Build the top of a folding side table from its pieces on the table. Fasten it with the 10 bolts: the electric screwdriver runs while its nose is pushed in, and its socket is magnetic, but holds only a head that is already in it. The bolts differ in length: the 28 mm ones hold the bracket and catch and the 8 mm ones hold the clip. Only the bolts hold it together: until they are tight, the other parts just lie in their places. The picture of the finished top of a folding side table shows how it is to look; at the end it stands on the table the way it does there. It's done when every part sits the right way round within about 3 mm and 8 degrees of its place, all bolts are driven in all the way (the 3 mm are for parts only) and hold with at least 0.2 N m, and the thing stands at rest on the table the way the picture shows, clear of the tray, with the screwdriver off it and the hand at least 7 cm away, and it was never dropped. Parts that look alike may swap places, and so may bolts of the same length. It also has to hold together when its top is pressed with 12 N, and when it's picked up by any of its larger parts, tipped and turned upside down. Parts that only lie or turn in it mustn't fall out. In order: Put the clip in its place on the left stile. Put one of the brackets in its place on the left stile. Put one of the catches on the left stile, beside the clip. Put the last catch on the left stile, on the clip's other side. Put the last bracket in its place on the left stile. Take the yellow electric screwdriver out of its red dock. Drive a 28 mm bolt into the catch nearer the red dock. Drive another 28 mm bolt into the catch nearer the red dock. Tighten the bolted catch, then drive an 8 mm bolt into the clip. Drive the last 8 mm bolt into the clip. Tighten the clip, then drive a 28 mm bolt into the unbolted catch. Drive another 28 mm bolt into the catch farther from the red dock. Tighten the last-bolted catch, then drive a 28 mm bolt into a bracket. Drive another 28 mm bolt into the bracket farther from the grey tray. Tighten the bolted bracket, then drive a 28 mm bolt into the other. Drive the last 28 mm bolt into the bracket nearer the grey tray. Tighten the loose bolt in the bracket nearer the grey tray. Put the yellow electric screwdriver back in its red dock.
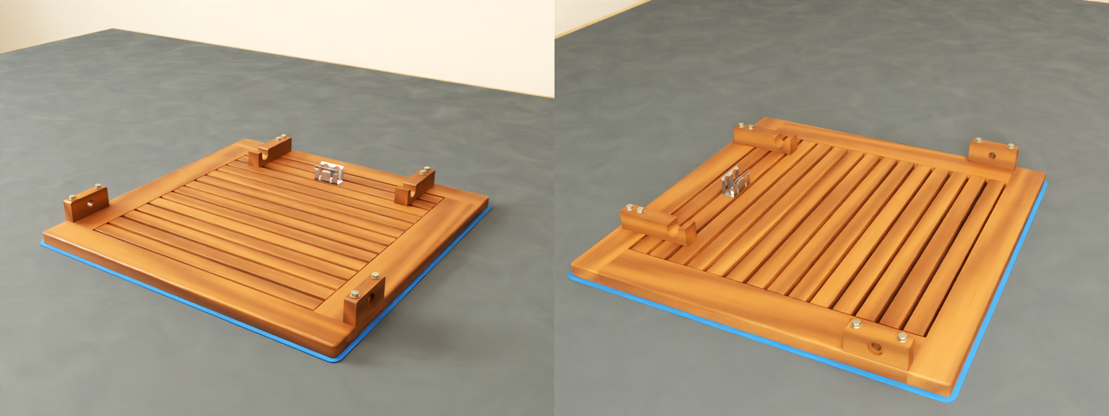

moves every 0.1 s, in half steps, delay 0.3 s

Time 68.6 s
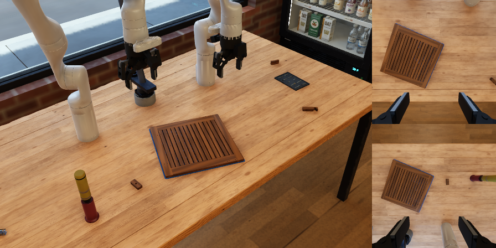C537 R456656517500600501421500439085e380579532 L533675560501600499580500560086e538579638

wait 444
R496502498500502500500
R494504495498506499500
R485510489496514498500
R478514485496522500495
R468522478494530499500
R463528476493536497492
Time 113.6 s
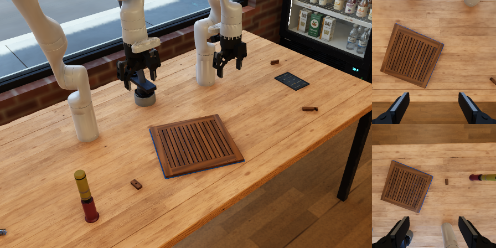C537 R455657516500600500419500442085e380578533 L533675560501600499580500560086e538579638

R457530473493538497500
R457528475493538497496
R456526477491538496500
R456526477491538496500
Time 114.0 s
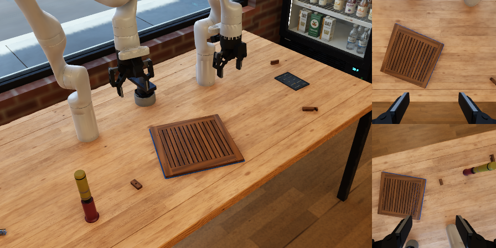C537 R449662512501600495408499462077e376576541 L533675560501600499580500560086e538579638

R458526476492538494500e500494560
R457530473492536494495e483500527
R459532474492536494500
R460530477492536494497
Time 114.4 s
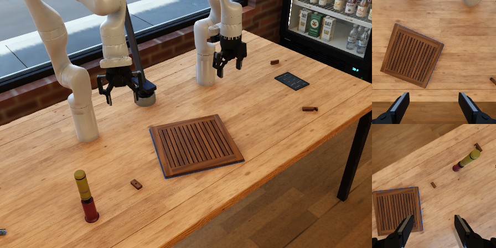C537 R439668507501599489401500488074e375573557 L533675560501600499580500560086e538579638

R462528477493536492500
R458526476493536492500
R459528474493536492500
R459528474493536492496e485502513
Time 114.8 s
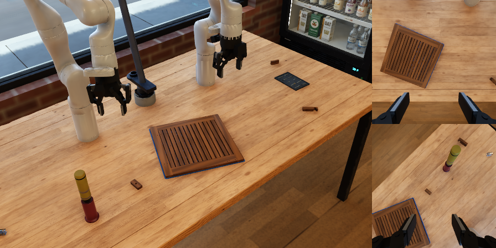C537 R432673502502599484401504512065e372573561 L533675560501600499580500560086e538579638

R459530474492536489500
R458532476492536489497
R457532475492538489500
R454530476492538489500e498500519
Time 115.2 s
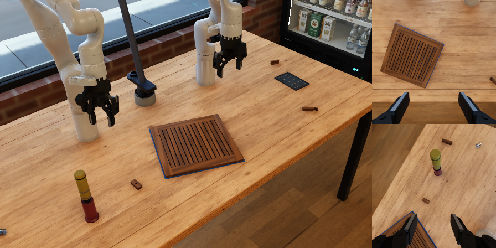C537 R423680497502597478409511540061e367574563 L533675560501600499580500560086e538579638

R452528475493536488500
R455526474493536488495
R457526473493536488500
R459530474491536487500
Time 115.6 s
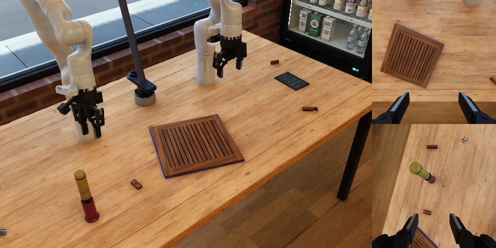C537 R413687492503596472424521562058e365574566 L533675560501600499580500560086e538579638

R458532476491536487500e530496512
R457530473493536486495
R457528473493534486500
R457528473492534485500e510498487
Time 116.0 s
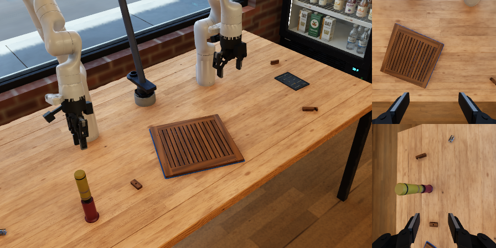C537 R405693486504594466445531578053e367574568 L533675560501600499580500560086e538579638

R461530475492534485500
R461528475492534485496
R460528477493532483500
R460528477493532483500
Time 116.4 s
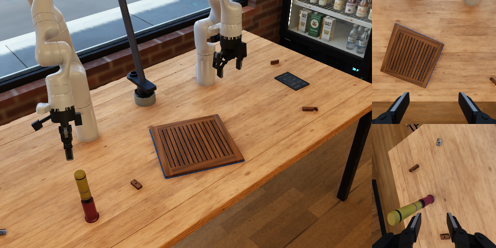C537 R396699481504592460470539587048e372573567 L533675560501600499580500560086e538579638

R462528477493532483500
R464526478493532483500
R463524480494530484500
R465522481493528486503
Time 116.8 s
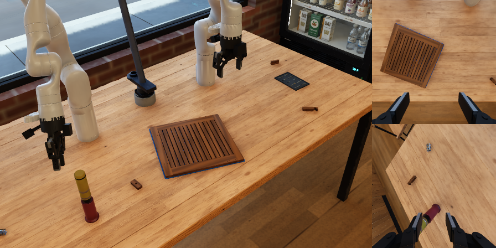C537 R388705476505589455497546589044e370573561 L533675560501600499580500560086e538579638

R465524481493528486503
R462524477493530483503
R457524473493532481495
R456528472494532480500
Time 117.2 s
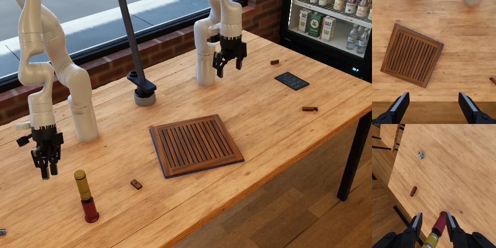C537 R381710472505587451519548586044e369574553 L533675560501600499580500560086e538579638

R456532472492532479500
R456532477492532479500
R456528477492532479500
R457528475493532477500
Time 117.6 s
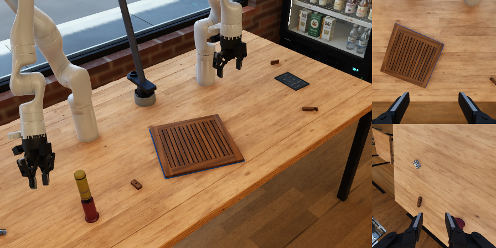C537 R373715467506584445543547577043e367577543 L533675560501600499580500560086e538579638

R459530474493530477500
R459530474493530477500
R458530476493530477500
R459526474493528477500
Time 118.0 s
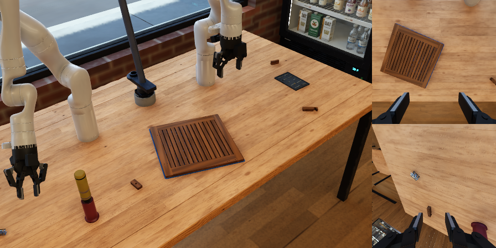C537 R363723461506580440570540560043e357583532 L533675560501600499580500560086e538579638

R460522472493528477500
R461522475493526477500
R461524475494526475500
R460526477494526475500
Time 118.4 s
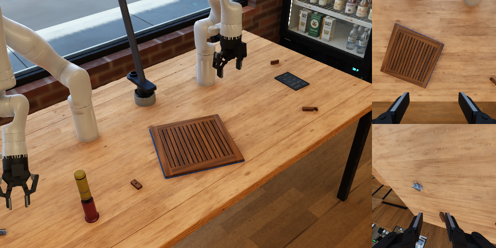C537 R355728455506576435586529541043e343590526 L533675560501600499580500560086e538579638

R460528477494526475500
R465530481495524478500
R467524480494522480500
R478518485496516485500
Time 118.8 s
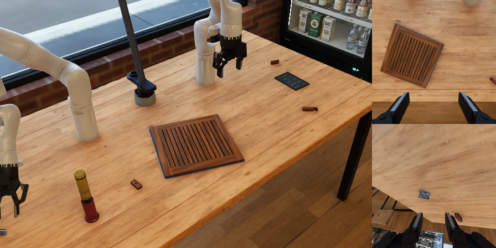C537 R347733450506572431596514523043e330599524 L533675560501600499580500560086e538579638

R483512490498510490500
R496506494
hold
hold
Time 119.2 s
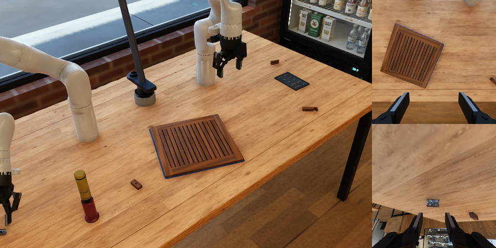C537 R341738447505570428600502509043e319608524 L533675560501600499580500560086e538579638

R500500500
hold
hold
hold
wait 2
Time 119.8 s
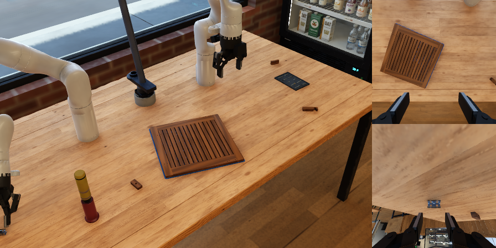C537 R340739446506569428600500508043e318610524 L533675560501600499580500560086e538579638

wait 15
R500504500
R499508502
R501516503
R501520503
R502522501499500497500
R500516500
R498508499
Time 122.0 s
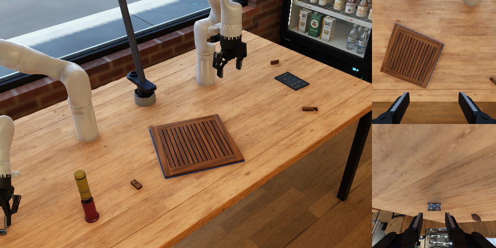C537 R340741446506569428600500508043e317611523 L533675560501600499580500560086e538579638

hold
hold
R500500500500500500460
R500498500500500500460
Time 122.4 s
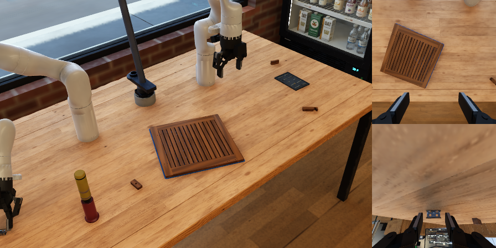C537 R340744446506569428600499508043e315615522 L533675560501600499580500560086e538579638

R499498502500500500460
R499498502500500500460
hold
hold
hold
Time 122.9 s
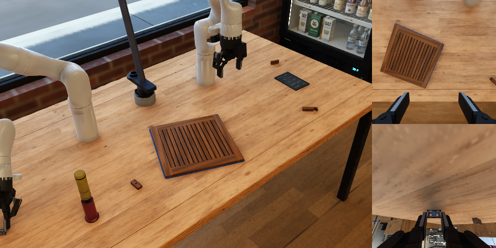C537 R340743446506569428600499508027e315614522 L533675560501600499580500560086e538579638

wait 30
R500496500 L503502504500498500500
R500488500 L506504510500494500500
R502476501502500501500 L518510522500486500500
R506462505504496502500 L529516536500478500500
R518448513508492502500 L543522549500472500495
R530442525513486502500 L548524558500466500500
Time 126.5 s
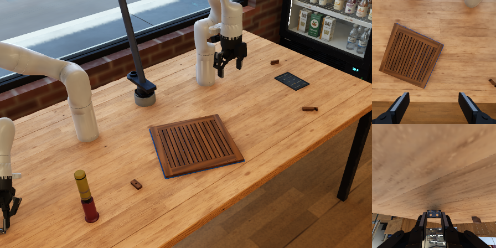C537 R340742446506569428600499508027e315613523 L533676562501600499578500563086e538579638

R546444538516480503500 L549526561500464500493
R555454546521474503500 L544528561500464500500
R565466551522472504500 L543528558500464500500
R571480551523472507500 L544526561500464500500
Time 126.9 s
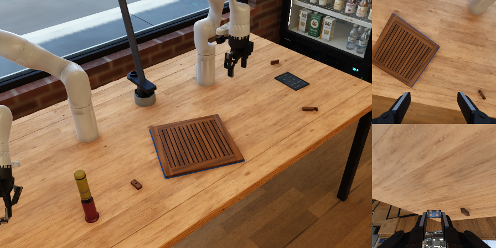C537 R345731450510573433599500515027e321602531 L543680572502600499562499578078e537577646

R580492551523472509500 L544526565500462500496
R585498554523470509500e529482496 L547528569498462499500
R588500557524470509500e530484488 L548530572500460500500
R588502557523470511500e536484480 L548530572500462500500
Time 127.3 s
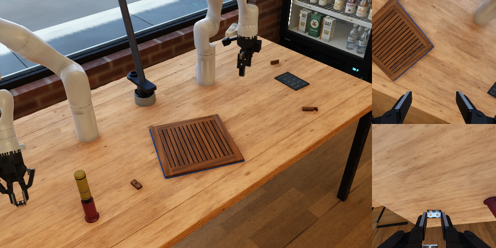C537 R357725459518582446595500531027e327594542 L551686583501600500543500590079e534575654

R588504557523470513500 L545530568500462500496
R587504559522470515500 L542530566500464500500
R586504561522470515500e558484461 L540530565500464500500
R584502560519470516500 L540530565500462500500
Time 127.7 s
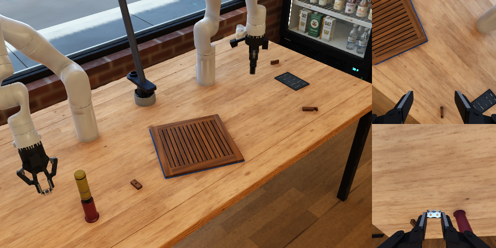C537 R374725471521591464586500550027e335589541 L561692598501600500516500599075e530573660

R584502560518470518500e562492454 L539530567501462498497
R584502560517470519500 L537530571501462498500
R583504559517472519500 L536528573500462500497
R581504558517472519500 L537530571500462500500
